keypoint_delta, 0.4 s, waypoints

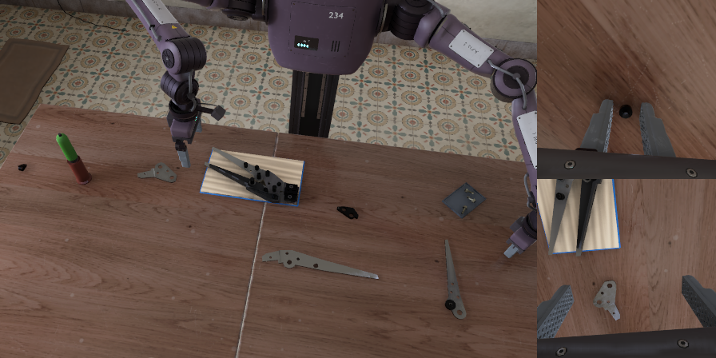R -190 915 759, 0 100 1, -16 1 -99, 110. L 704 1152 580, 0 100 0, -81 0 -58, 27. Base. Camera 1170, 1 81 58, 100 -1 0

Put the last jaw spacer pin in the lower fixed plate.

R500500500500500500500500500 L500500501522500515478500484 B500500500
